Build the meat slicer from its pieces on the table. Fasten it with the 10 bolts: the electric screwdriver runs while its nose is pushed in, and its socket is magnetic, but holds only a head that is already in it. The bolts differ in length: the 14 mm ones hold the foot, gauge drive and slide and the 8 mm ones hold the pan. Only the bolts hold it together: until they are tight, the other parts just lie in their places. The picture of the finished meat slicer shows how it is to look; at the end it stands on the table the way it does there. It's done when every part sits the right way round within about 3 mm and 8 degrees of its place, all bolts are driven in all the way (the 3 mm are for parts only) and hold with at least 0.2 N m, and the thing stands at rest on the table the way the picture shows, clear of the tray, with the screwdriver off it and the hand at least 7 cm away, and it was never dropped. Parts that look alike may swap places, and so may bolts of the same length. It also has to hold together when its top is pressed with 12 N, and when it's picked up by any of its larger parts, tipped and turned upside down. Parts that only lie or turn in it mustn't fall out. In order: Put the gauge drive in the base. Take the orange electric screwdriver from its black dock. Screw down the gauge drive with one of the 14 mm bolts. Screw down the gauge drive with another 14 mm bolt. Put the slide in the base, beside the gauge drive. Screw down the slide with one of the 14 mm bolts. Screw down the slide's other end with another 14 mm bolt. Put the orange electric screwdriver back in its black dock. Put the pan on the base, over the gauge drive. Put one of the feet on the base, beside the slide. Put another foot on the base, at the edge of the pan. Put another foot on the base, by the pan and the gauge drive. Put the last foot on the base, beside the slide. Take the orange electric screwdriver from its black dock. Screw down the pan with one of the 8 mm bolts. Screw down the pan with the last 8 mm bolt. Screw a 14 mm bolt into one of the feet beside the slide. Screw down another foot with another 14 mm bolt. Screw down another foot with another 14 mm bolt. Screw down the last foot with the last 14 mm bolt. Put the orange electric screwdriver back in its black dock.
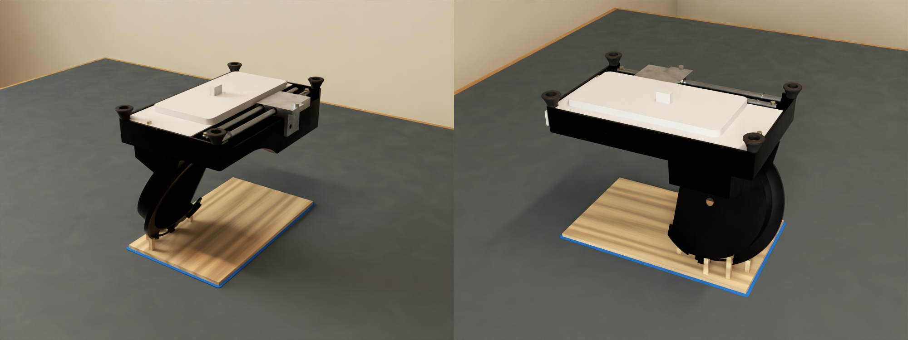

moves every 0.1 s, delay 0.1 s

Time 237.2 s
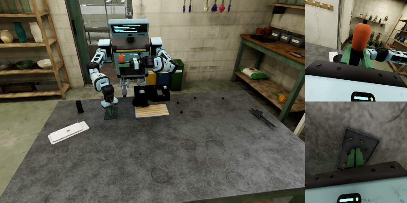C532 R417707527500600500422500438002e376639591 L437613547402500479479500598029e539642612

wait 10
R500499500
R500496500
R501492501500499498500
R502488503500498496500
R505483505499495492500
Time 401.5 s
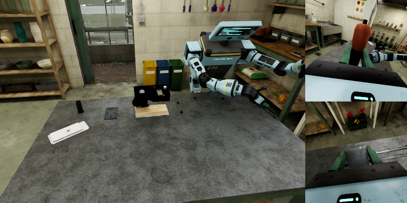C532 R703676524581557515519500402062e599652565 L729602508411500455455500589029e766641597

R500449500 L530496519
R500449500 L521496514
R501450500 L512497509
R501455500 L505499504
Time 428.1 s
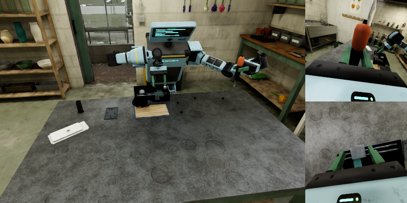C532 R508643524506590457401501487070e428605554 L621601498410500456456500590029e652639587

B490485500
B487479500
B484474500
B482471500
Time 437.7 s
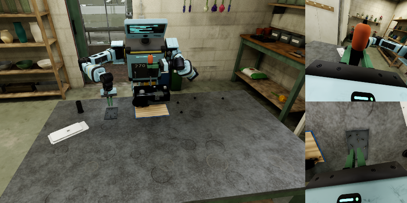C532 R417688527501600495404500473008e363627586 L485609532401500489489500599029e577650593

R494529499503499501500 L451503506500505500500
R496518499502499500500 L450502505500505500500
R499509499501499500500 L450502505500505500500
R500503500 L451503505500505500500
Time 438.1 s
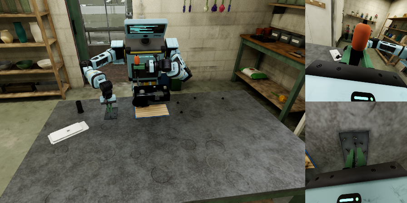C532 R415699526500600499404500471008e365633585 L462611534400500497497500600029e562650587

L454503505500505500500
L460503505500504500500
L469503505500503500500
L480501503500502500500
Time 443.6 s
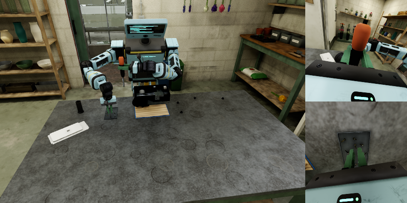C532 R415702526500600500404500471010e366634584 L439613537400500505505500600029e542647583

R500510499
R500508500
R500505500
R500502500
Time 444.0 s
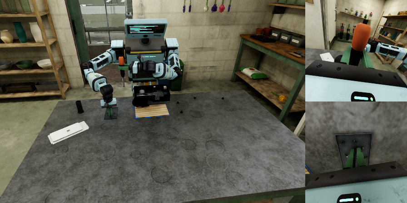C532 R415707526500600500404500471007e367636584 L439613537400500505505500600029e542647583

hold
R500500501500500500503
R500500501500500500504
R500500500
R500500499500500500497
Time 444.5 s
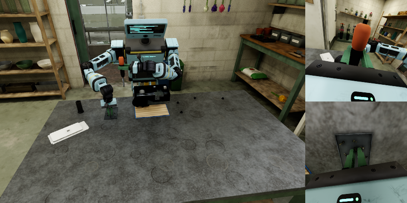C532 R415707526500600499404500471011e367636584 L439613537400500505505500600029e542647583

hold
R501500499
R501500499
hold
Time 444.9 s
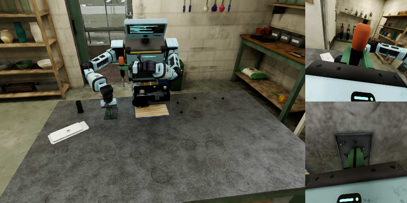C532 R415707526500600500404500471005e367636584 L439613537400500505505500600029e542647583

hold
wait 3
R500500500500500500495
hold
hold
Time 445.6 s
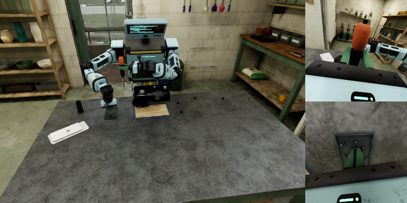C532 R416707525500600500404500471002e367636584 L439613537400500505505500600029e542647583

hold
hold
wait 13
R500498500
R500495500
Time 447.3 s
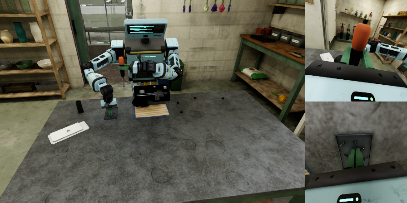C532 R416707525500600500404500471002e367636584 L439613537400500505505500600029e542647583

R502491500500499498500
R504487501500497496500
R507483502498492492500
R511481503497488486500
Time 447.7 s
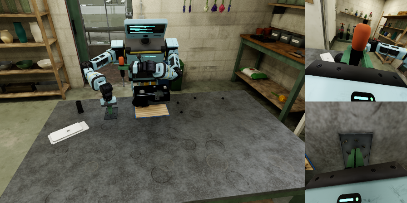C532 R417702526505600499406504467002e366635584 L439613537400500505505500600029e542647583

R514480505496484481500
R518478507495481478500
R520477507493481477500
R520477507491481476500
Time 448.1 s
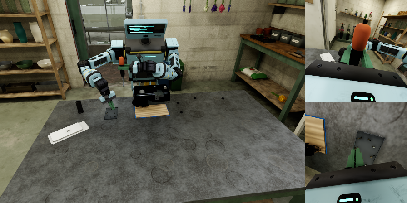C532 R424693528534594497421526444002e359635590 L439613537400500505505500600029e542647583

R519476507489481475500
R517477507487483476500
R517476507485484476500
R518475508484485476500
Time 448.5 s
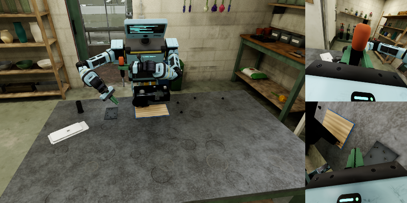C532 R433681531570572494457536417002e352639599 L439613537400500505505500600029e542647583

R518475507483487476500
R517475507482488476500e495512510
R515474508481489477500
R514474508480491478500
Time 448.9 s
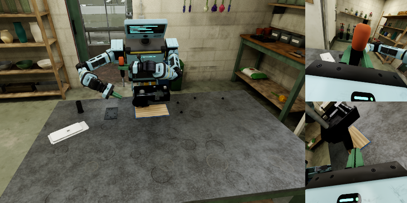C532 R440671534589545494481524405002e350643603 L439613537400501505505500600029e542647583

R513475507482494480500 L500499501
R511478505486496484500
R506481504491497489500
R502485502496498494500
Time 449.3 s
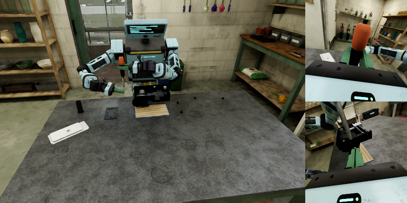C532 R445660537598518494493503400002e350650606 L439613537400500505505500600029e542647583

R501490501498499498500
R501494500
R500497500
hold
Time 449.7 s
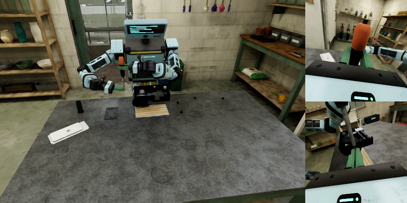C532 R445656537599515495494500400002e350650606 L439613537400500505505500600029e542647583

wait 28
R500499500
R500498500
R500496500
R501495501
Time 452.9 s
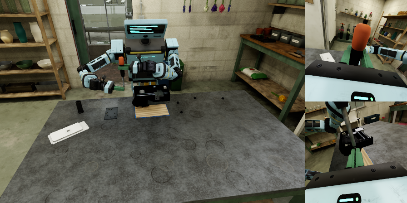C532 R445656537599515495495500400002e350650606 L439613537400500505505500600029e542647583

R501496501
R500497500
R500497500
R500498500
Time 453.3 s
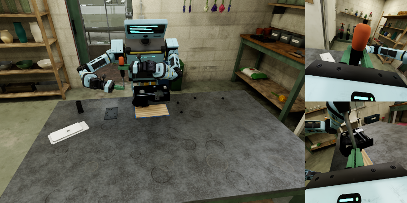C532 R445654537599515495495500400002e350649606 L439613537400500505505500600029e542647583

R500499500
hold
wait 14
R500500500500500500514
R500501500500500500510
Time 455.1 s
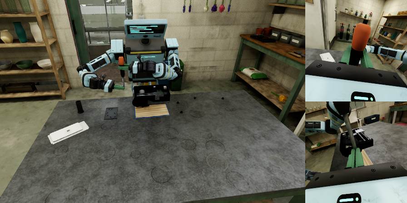C532 R445654537599515495495500400002e350649605 L439613537400500505505500600029e542647583

R500502500
R500502500
R500502500
R498503501
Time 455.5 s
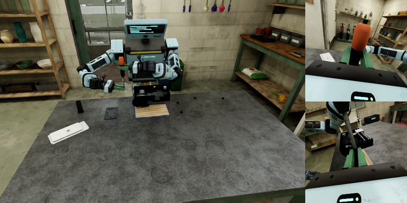C532 R445654537599515495495500400012e350650605 L439613537400500505505500600029e542647583

R495505501
R492505500
R490505500
R490504500
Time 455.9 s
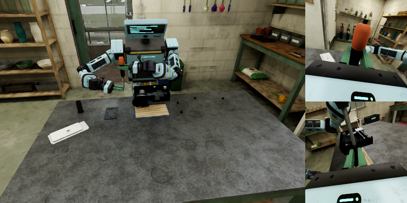C532 R442656537599515495495500400012e349650607 L439613537400500505505500600029e542647583

R491503501
hold
hold
R500500500
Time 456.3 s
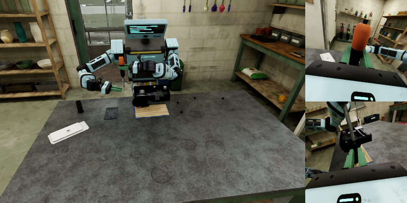C532 R439658537599515495494500400012e349650608 L439613537400500505505500600029e542647583

hold
hold
hold
hold
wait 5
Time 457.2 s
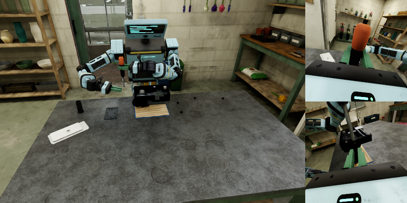C532 R439658537599515495495500400012e349650608 L439613537400500505505500600029e542647583

hold
hold
hold
hold
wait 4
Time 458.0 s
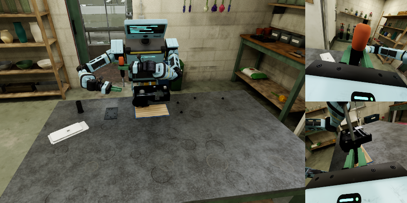C532 R439658537599515495495500400012e349650608 L439613537400500505505500600029e542647583

hold
hold
hold
hold
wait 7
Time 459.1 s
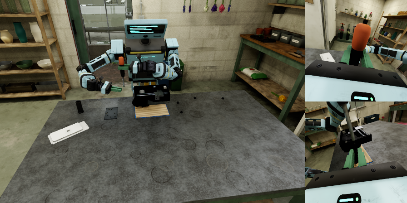C532 R439658537599515495495500400012e349650608 L439613537400500505505500600029e542647583

hold
hold
hold
hold
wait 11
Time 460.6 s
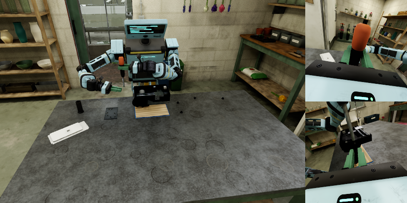C532 R439658537599515495495500400012e349650608 L439613537400500505505500600029e542647583

hold
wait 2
R499502500502500502500 L505499500
R497505501505501505497 L511499499500499500500
R494511502510501510506 L522498498500498500500
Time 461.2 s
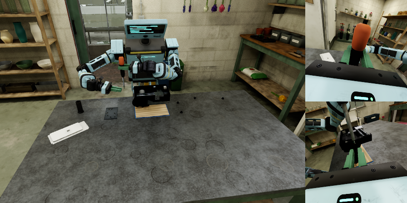C532 R439658537599516495495501400012e349650608 L439613537400501505505500600029e543647583

R491516503514502515500 L533497497500497500500
R488521505517504519500 L542496495500496500500
R485523506520505522500 L548496495500496500500
R483525506521507524500 L549497495500496500500
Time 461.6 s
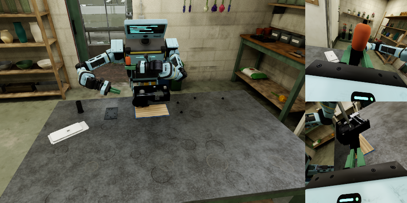C532 R435666539591541497487523404008e347642608 L456612535400501499499500600029e558649586

R483526506520509525500 L548498494500496501500
R483524506518510524500e502486493 L547499494500496501500
R482523505517511525500 L547498494500496500500
R482523505516513525500 L547497494500496500500
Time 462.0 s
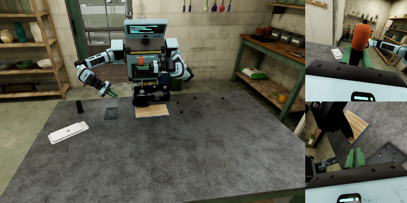C532 R428676541573568502465540415008e347638606 L475611533400500494494500600029e568651589

R482523506514514525500 L548497494500495500500
R481522506512515525500 L548497495499495500500
R480522505511517526500 L548497496499496500500
R480522505509518526500 L546498496500496500500
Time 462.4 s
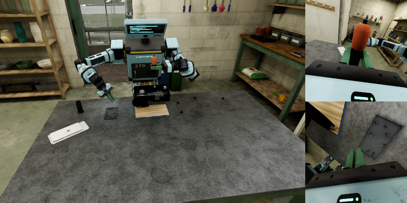C532 R418687544540591508430536438008e350635600 L499610530401500486486501599029e583652597

R481521505507517526500 L542499495501496500500
R483519505505516524500 L534503495500497500500
R485516504504514520500 L524509496500498500500
R489511503502510514500 L511512498
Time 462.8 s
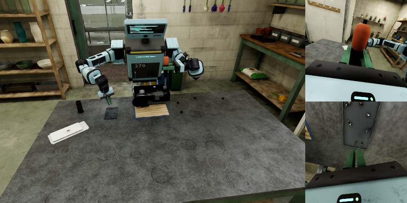C532 R411695546510599511410513459008e353635596 L515610528402500481481500598029e589651600

R493507502501506509500 L503512499
R497503501500503505500 L500509499
L500506500
L499503500
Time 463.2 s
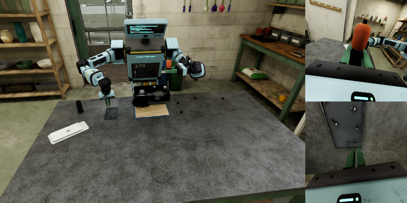C532 R408699547496599513405500470008e356636594 L518616527402500480480500598029e589654602

hold
hold
hold
hold
hold
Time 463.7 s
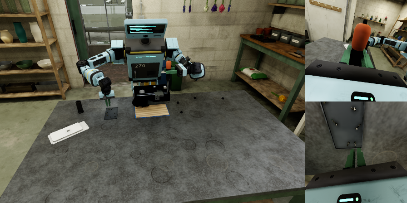C532 R408699547496599513405500470008e356636594 L517617527402500480480500598029e589655602

hold
hold
hold
hold
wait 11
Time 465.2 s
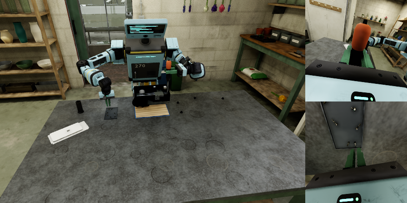C532 R408699547496599513405500470008e356636594 L517616527402500480480500598029e589655602

hold
hold
hold
hold
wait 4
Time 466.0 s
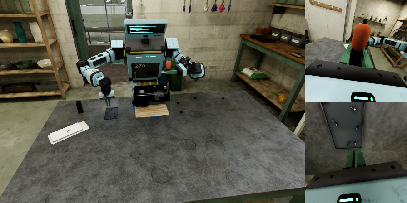C532 R408699547496599513405500470008e356636594 L517616527402500480480500598029e589655602

hold
hold
hold
hold
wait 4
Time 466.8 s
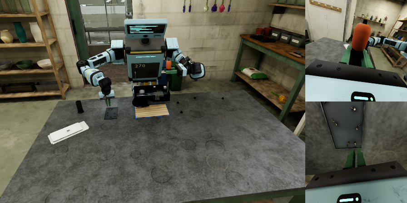C532 R408699547496599513405500470008e356636594 L517616527402500480480500598029e589655602

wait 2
R500503500501502500500
R500509500501506500500e501500499
R500513501500507500500
R500512500500506500500
R500511500
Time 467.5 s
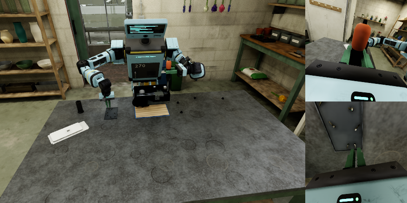C532 R408702547497599514403500476008e356636594 L517616527402500480480500598029e589655602

R500507500
R500504500
R500502500
hold
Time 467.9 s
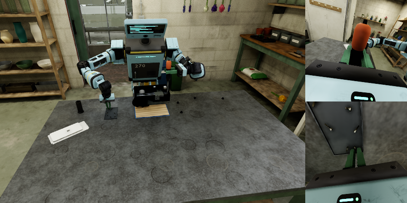C532 R408706547497599514402500479008e357638593 L517617527402500480480500598029e589655602

R500500500500501500503
R500500500500501500503
R500500500500500500496
hold
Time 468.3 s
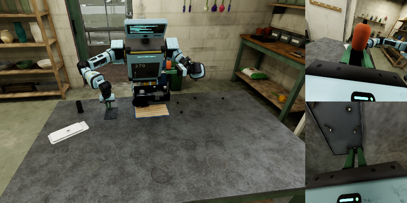C532 R408706547497599514402500480011e357638593 L517617527402500480480500598029e589655602

hold
hold
hold
R500500498
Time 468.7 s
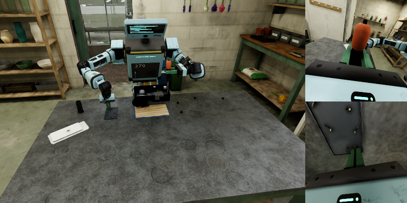C532 R408706547497599514402500479004e357638593 L517616527402500480480500598029e589655602

R501500497
R501500497498500499500
R501501498497500499500
R500502499495500499500
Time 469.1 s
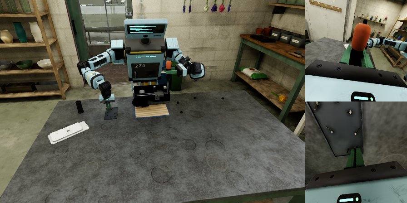C532 R408706545498599512402500479004e357638593 L517617527402500480480500598029e589655602

R500502500492500499500
R500501500492500498500
R500501500494500498500
R500501500
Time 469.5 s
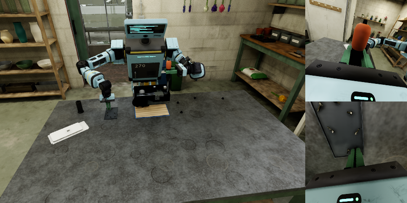C532 R408707545500600502402500479004e354638596 L517616527402500480480500598029e589655602

R500501500499500500500
hold
hold
hold
R500501500500500500495
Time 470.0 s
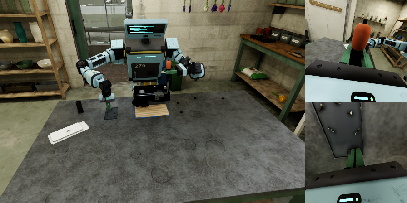C532 R408707545500600500402500479004e353638597 L517616527402500480480500598029e589655602

hold
hold
hold
hold
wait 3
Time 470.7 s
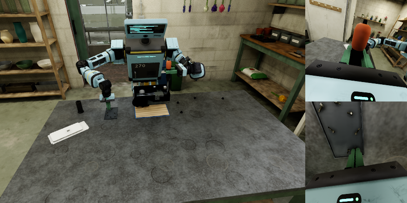C532 R408707545500600500402500479002e353638597 L517616527402500480480500598029e589655602

hold
hold
hold
hold
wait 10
